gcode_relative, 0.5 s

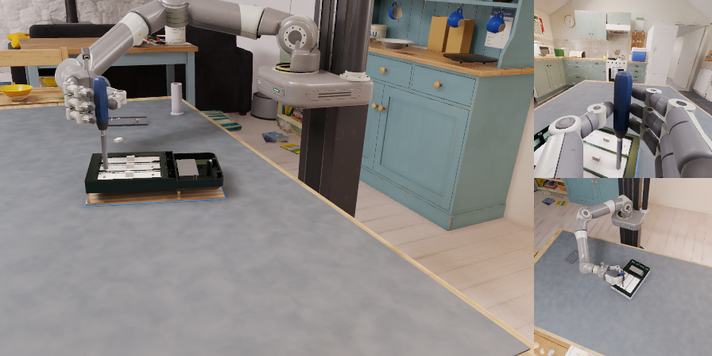R 686 240 206, -9 100 -3, 100 9 0, 25, tips 0 -27 176, 30 21 179, 0 21 179, -30 20 179. Base. Camera 809 1403 490, -40 -84 -37, -91 41 5

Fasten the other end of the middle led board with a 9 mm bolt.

G91 G1 X0.0 Y0.0 Z0.0 A0.0 B0.0 C0.0 S6.4
M100 (thumb) 0.0 22.7 -8.7
M100 (index) 0.0 -12.4 -4.0
M100 (middle) 0.0 -12.3 -3.5
M100 (ring) 0.0 -7.2 -3.5
